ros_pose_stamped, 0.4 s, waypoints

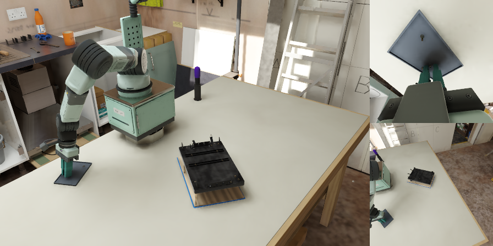R 0 -428 19, -1 -24 -97, 100 -2 0, 12. Camera 1074 -875 838, -59 64 -50, 75 66 -3
pose: {position: {x: 0.0005, y: -0.4280, z: 0.0190}, orientation: {x: 0.710, y: 0.694, z: -0.088, w: 0.084}}
gripper: {position: 0.0121}

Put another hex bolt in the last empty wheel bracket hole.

pose: {position: {x: 0.0003, y: -0.4279, z: 0.0184}, orientation: {x: 0.708, y: 0.696, z: -0.087, w: 0.084}}
gripper: {position: 0.0002}
